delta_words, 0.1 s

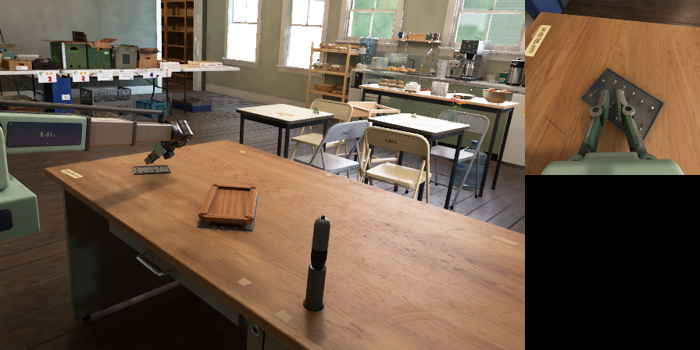R -434 525 1743, -64 65 41, 54 0 84, 11. Base. Camera 578, 2 31 95, 100 -6 0

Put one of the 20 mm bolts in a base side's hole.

R left 13 down 4 near 11 tipaway 3 cw 26 tipleft 3 close 1
